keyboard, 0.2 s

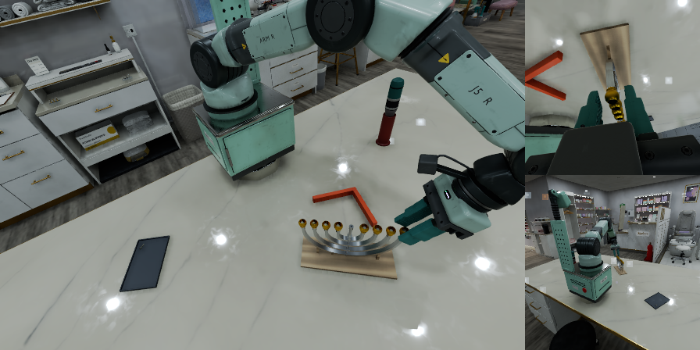R 220 433 262, -51 86 10, -20 0 -98, 31. Camera 1330, -10 68 72, 99 15 0

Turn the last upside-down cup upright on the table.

-
